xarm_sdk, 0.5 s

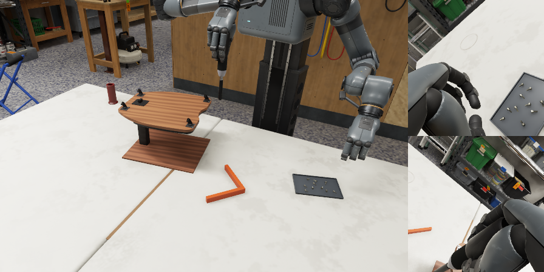R 490 56 1145, 6 0 -100, 97 23 6, 19, tips 17 26 123, 25 63 124, 6 60 124, -14 43 57. L 364 463 886, 0 -1 -100, -99 -17 0, 0, tips 17 -34 107, 25 -58 109, 6 -44 75, -13 -40 67. Base. Camera 1202 561 1406, -66 -53 -54, -63 77 2
right.set_servo_cartesian([490.0, 56.1, 1145.1, 176.8, 0.7, 103.1])
right.set_gripper_position(168)
right.move_thumb(16.7, 26.4, 123.1)
right.move_index(25.0, 63.4, 124.4)
right.move_middle(5.6, 60.4, 124.2)
right.move_ring(-13.6, 43.0, 56.9)
left.set_servo_cartesian([364.5, 462.6, 886.4, 179.8, -0.5, -80.4])
left.set_gripper_position(4)
left.move_thumb(17.4, -34.2, 107.3)
left.move_index(25.0, -58.5, 108.7)
left.move_middle(5.6, -43.7, 74.8)
left.move_ring(-13.1, -40.4, 66.9)
base.move(0.0, 0.0, 0.0)

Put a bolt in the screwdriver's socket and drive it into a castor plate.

right.set_servo_cartesian([480.0, 108.1, 1094.7, 176.7, 0.4, 108.5])
right.set_gripper_position(38)
right.move_thumb(21.8, 62.2, 108.0)
right.move_index(23.0, 40.6, 114.5)
right.move_middle(5.6, 46.8, 118.1)
right.move_ring(-13.5, 43.0, 56.9)
left.set_servo_cartesian([364.1, 462.3, 886.8, 179.8, -0.5, -80.4])
left.set_gripper_position(6)
left.move_thumb(17.5, -34.0, 107.3)
left.move_index(25.3, -58.5, 108.5)
left.move_middle(5.6, -43.7, 74.9)
left.move_ring(-13.2, -40.4, 67.0)
